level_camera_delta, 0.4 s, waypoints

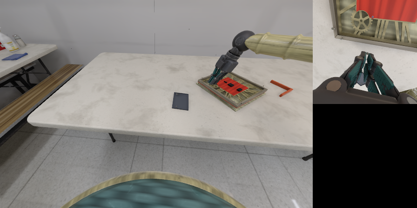R 342 391 595, -26 96 5, 33 14 -93, 6. Base. Head 6 44. Camera 1259, 0 70 71, 100 0 0

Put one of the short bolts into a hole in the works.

R551497533499484471499
